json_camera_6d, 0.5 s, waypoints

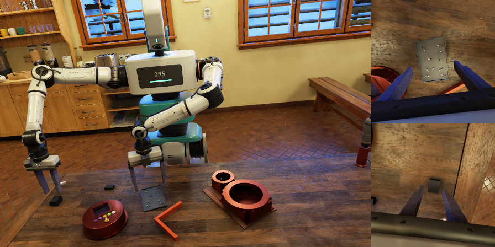R -587 296 1094, 10 91 40, -99 6 9, 50. L -150 262 1057, 10 91 39, 96 -19 21, 109. Base. Camera 718, -10 -91 -40
{"right": {"position": [-0.587, 0.296, 1.094], "rotation": [-0.061, 0.405, -0.912, -0.993, 0.064, 0.095], "gripper": 0.050}, "left": {"position": [-0.150, 0.262, 1.057], "rotation": [-0.265, -0.358, 0.896, 0.959, -0.193, 0.206], "gripper": 0.109}, "base": [0.000, 0.000, 0.000]}

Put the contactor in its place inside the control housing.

{"right": {"position": [-0.585, 0.339, 1.111], "rotation": [-0.060, 0.409, -0.910, -0.993, 0.064, 0.094], "gripper": 0.050}, "left": {"position": [-0.150, 0.262, 1.057], "rotation": [-0.264, -0.358, 0.895, 0.959, -0.194, 0.206], "gripper": 0.109}, "base": [0.000, 0.000, 0.000]}
